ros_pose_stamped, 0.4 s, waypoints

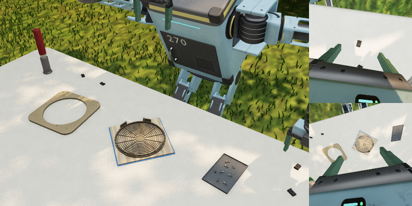R 365 11 434, 1 0 -100, 0 100 0, 110. L 286 564 63, 0 0 -100, 13 99 0, 110. Base. Camera 1142 593 837, -64 -48 -61, -59 81 -2
right_pose: {position: {x: 0.3652, y: 0.0114, z: 0.4340}, orientation: {x: -0.001, y: 1.000, z: -0.002, w: 0.003}}
right_gripper: {position: 0.1100}
left_pose: {position: {x: 0.2864, y: 0.5637, z: 0.0635}, orientation: {x: 0.065, y: 0.998, z: 0.000, w: 0.001}}
left_gripper: {position: 0.1100}
base: {forward: 0.0000, left: 0.0000, turn_left: 0.000}

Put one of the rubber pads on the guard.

right_pose: {position: {x: 0.3655, y: 0.0112, z: 0.4335}, orientation: {x: -0.001, y: 1.000, z: -0.003, w: 0.002}}
left_pose: {position: {x: 0.2836, y: 0.5567, z: 0.0424}, orientation: {x: 0.091, y: 0.996, z: -0.001, w: -0.001}}
